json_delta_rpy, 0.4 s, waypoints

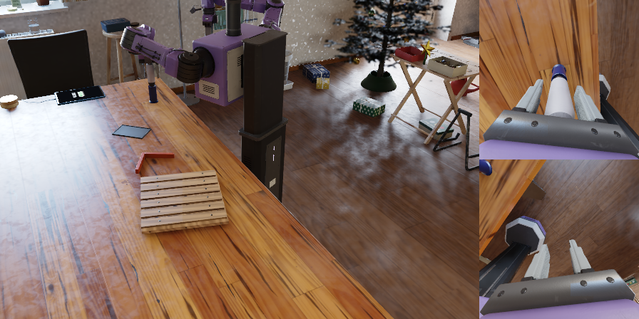R 472 -320 272, 0 0 -100, 50 -87 -1, 40. L 572 17 142, 2 -2 -100, -74 -67 0, 62. Base. Camera -1150 1468 987, 53 -67 -52, -78 -62 0

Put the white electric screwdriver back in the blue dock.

{"right": {"position": {"x": 0.1, "y": 0.0, "z": -0.1}}, "left": {"position": {"x": -1.1, "y": 0.7, "z": 39.4}, "rotation": {"roll": 0.2, "pitch": 0.5, "yaw": 0.0}, "grip": 0.69}}
